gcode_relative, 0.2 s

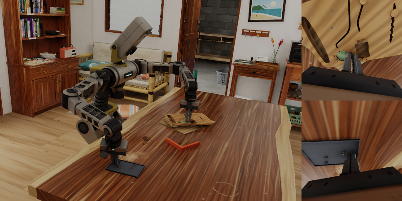R 344 -537 19, -11 31 -94, -95 -31 1, 2. L 499 60 48, 1 -7 -100, 98 18 0, 7. Base. Camera 888 -1469 669, -37 88 -31, 91 41 6

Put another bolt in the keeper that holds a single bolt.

T1 G91 G1 X3.3 Y5.7 Z19.3 A0.0 B0.0 C1.8 S0.0
T2 G91 G1 X0.5 Y0.8 Z-0.2
